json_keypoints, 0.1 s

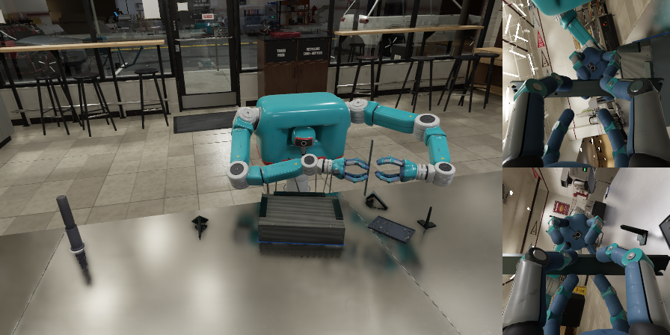R 464 138 208, 42 91 0, -46 21 -86, 31, tips 0 -22 121, 24 0 122, 0 22 122, -22 0 122. L 479 186 223, -43 -90 -1, -44 22 -87, 47, tips 0 30 123, 30 0 123, 0 -31 123, -30 0 123. Base. Camera 1515 -421 793, -89 10 -45, 13 99 -3
{"right": {"points": [413.9, 29.4, 208.8, 476.1, 132.9, 230.4, 452.6, 143.6, 186.1], "thumb": [0.0, -22.2, 121.1], "index": [24.3, 0.0, 122.1], "middle": [0.0, 22.4, 121.7], "ring": [-22.3, 0.0, 121.7]}, "left": {"points": [530.3, 294.2, 225.0, 464.2, 193.2, 194.1, 494.1, 178.2, 252.5], "thumb": [0.0, 30.2, 123.3], "index": [29.8, 0.0, 122.8], "middle": [0.0, -30.5, 123.3], "ring": [-29.6, 0.0, 123.1]}, "base": [0.0, 0.0, 0.000]}

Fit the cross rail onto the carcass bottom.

{"right": {"points": [413.5, 29.4, 208.3, 472.2, 134.5, 223.4, 455.6, 142.1, 192.0], "thumb": [0.0, -12.8, 117.3], "index": [5.3, 0.0, 113.1], "middle": [0.0, 4.5, 112.7], "ring": [-4.4, 0.0, 113.4]}, "left": {"points": [532.8, 309.6, 226.4, 466.8, 212.0, 186.4, 492.2, 193.3, 243.6], "thumb": [0.0, 29.3, 123.3], "index": [28.9, 0.0, 122.9], "middle": [0.0, -29.4, 123.4], "ring": [-29.6, 0.0, 123.0]}, "base": [-0.2, 0.0, 0.000]}
